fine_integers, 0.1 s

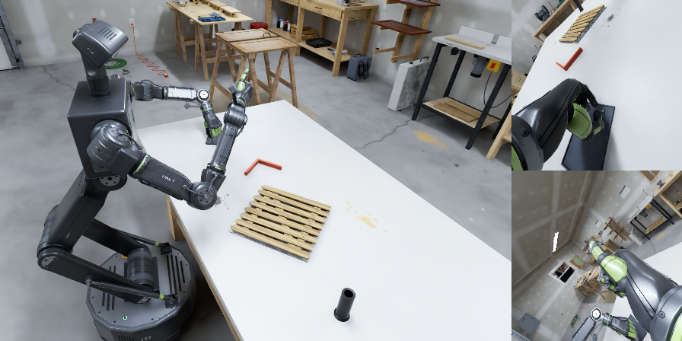R 492 109 440, -27 96 11, 96 25 15, 0, tips 66 94 79, 22 35 64, 5 32 58, -12 29 53, -27 35 68. L 438 383 23, -4 -6 -100, -33 94 -4, 1, tips 17 -35 106, 19 -59 108, 7 -44 74, -10 -40 66, -21 -39 60. Base. Camera 194 -1137 942, 25 77 -59, 96 -28 4
49234,10881,43993,-8557,-13246,-11665,0,6640,9428,7936,2166,3494,6437,547,3160,5790,-1178,2869,5322,-2685,3511,6757,43806,38303,2346,5166,-30479,749,99,1745,-3540,10630,1852,-5876,10762,659,-4401,7378,-973,-3988,6626,-2129,-3908,5967,0,0,0

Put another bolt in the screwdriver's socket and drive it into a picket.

49178,10724,44064,-8548,-13278,-11672,21,6472,9523,7938,2187,3725,6054,536,3570,5613,-1173,3126,5048,-2712,3571,6507,43795,38228,2388,5163,-30496,717,93,1749,-3556,10582,1844,-5894,10771,658,-4398,7375,-973,-3989,6638,-2104,-3914,5898,-338,2996,-421
